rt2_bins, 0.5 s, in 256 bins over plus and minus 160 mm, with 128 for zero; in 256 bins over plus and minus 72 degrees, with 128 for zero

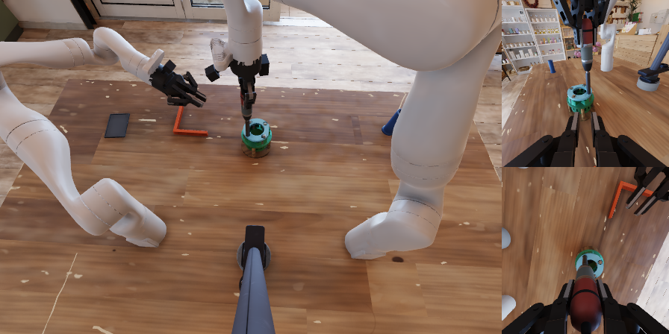R 381 42 285, 0 0 -100, 97 26 0, 32. L 452 206 191, -32 -89 -34, -93 36 -6, 17. Camera -97 3 806, 45 2 -89, 5 -100 0

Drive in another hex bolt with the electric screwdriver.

0 128 128 127 128 128 128 255 128 128 128 128 128 128 205
